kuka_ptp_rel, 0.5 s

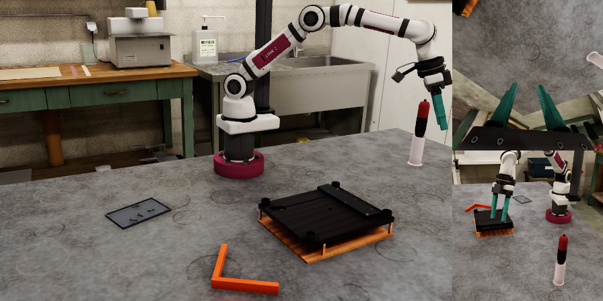R joints -42 42 60 -16 68 -27, 424 400 232, 21 26 -94, -76 65 0, 44. Camera 1182 -538 537, -87 36 -34, 38 92 0

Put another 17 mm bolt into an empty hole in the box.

PTP_REL {A1 12.59, A2 -1.56, A3 6.68, A4 5.90, A5 -3.87, A6 -12.97}
GRIP(39.6)
